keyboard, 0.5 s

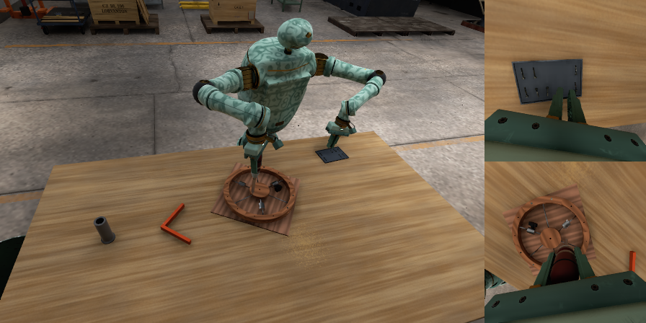R 94 649 705, 10 99 -3, -40 1 -92, 35. L 508 810 1066, -17 98 -14, -98 -18 -9, 10. Base. Camera 1631, 4 66 75, 100 -6 0

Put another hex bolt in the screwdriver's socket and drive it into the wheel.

R> a54 f11 s45 e6 x10 L> d23 f26 w24 i7 q9 l8
